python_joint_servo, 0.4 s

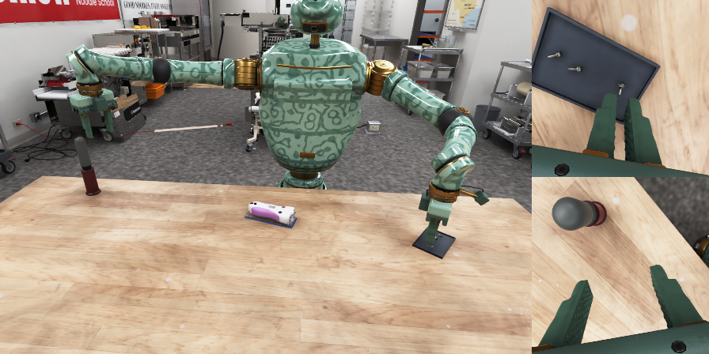R joints 119 84 -94 69 132 -134 -27, 400 -667 990, -7 -6 -100, -86 51 3, 56. L joints 80 41 -73 72 107 -105 -53, 597 312 800, 0 0 -100, 91 -42 0, 10. Torso joints 243. Base. Camera 1326 -76 1326, -89 -6 -45, -8 100 1
right.servo_j([2.083, 1.474, -1.647, 1.207, 2.297, -2.334, -0.469])
right.gripper.move(0.056)
left.servo_j([1.391, 0.721, -1.271, 1.262, 1.865, -1.835, -0.920])
left.gripper.move(0.010)
torso.move(0.243)
base.move(0.000, 0.000, 0.000)

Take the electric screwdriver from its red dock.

right.servo_j([2.052, 1.302, -1.595, 0.620, 2.182, -2.213, -0.525])
